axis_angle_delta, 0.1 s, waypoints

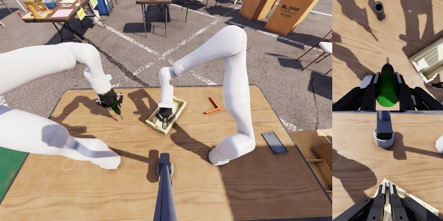R 252 -6 885, -57 8 -82, 8 100 5, 6. L 301 274 1027, 0 0 -100, 34 -94 -1, 32. Camera -90 -2 1573, 54 -2 -84, -3 -100 0

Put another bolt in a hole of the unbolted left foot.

right position: -0.1 0.4 -0.7; rotation: 0.40 -0.74 -0.54 0.5; gripper: 0.0
left position: 0.0 0.0 0.1; rotation: -0.87 -0.28 -0.40 0.3; gripper: 0.0
